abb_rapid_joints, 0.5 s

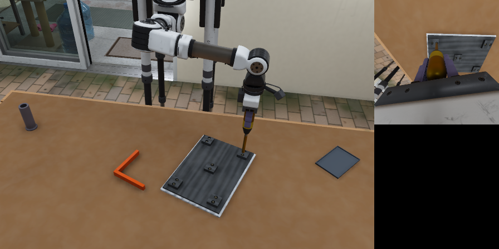R joints 6 106 -94 92 -74 85 0, 650 358 955, 0 0 -100, 100 -9 0, 35. Torso joints 620. Base. Camera 1552 299 1671, -75 -13 -64, -17 98 1
MoveAbsJ [5.6,106.1,-94.1,92.4,-74.0,85.2,0.5], vmax, fine, tool0;
g_MoveTo 35.2;
Set_torso [619.8];
Set_base [0.0,0.0,0.0];

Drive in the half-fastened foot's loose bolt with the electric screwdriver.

MoveAbsJ [5.6,107.1,-93.1,91.8,-72.9,86.3,0.1], vmax, fine, tool0;
g_MoveTo 0.9;
Set_base [0.0,-0.1,0.0];
